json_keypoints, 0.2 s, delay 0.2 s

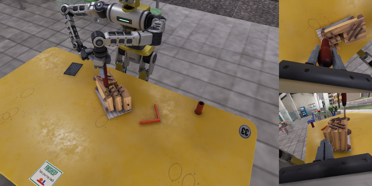R 312 -136 161, 25 96 -12, 97 -25 0, 2. L 540 125 319, 1 0 -100, -94 -34 -1, 34. Base. Camera 1148 668 1008, -60 -32 -73, -47 88 0
{"right": {"points": [281.8, -251.0, 174.6, 301.5, -132.9, 160.7, 322.5, -138.4, 160.6]}, "left": {"points": [538.3, 125.0, 439.0, 514.2, 115.4, 318.7, 565.3, 134.2, 319.3]}, "base": [0.0, 0.0, 0.000]}

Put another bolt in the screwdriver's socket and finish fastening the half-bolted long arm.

{"right": {"points": [282.4, -250.8, 174.6, 302.6, -132.9, 160.6, 322.3, -138.1, 160.5]}, "left": {"points": [538.6, 125.7, 432.6, 530.4, 121.1, 312.5, 549.5, 128.0, 312.7]}, "base": [-0.2, 0.0, 0.000]}
